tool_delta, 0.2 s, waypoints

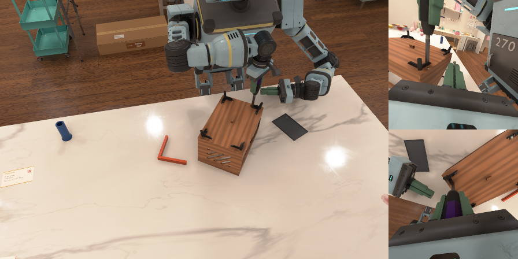R 248 802 904, 1 100 0, -70 1 -72, 29. L 302 885 974, -100 7 6, 6 0 100, 2. Base. Camera 1082, -1 76 65, 100 1 0

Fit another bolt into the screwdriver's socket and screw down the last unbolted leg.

R500500503499499501471 L499499500500499501503 B499500500
